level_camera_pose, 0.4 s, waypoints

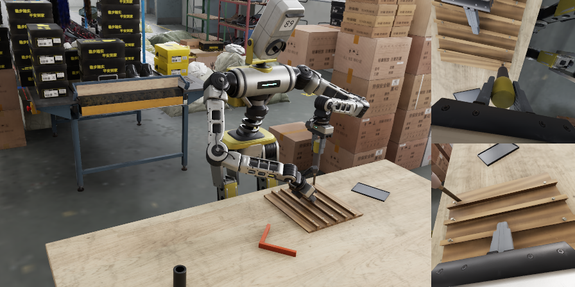R 445 860 1470, 61 71 34, 49 0 -87, 0. L 476 700 1618, 2 100 0, -45 1 89, 36. Base. Camera 897, 2 39 92, 100 -5 0
R611715617561571534549500413000 L619675654502600500455501589036 B500500500

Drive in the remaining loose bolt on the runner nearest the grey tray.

R611716617561572534549500413000 L620675655500600500455499589000
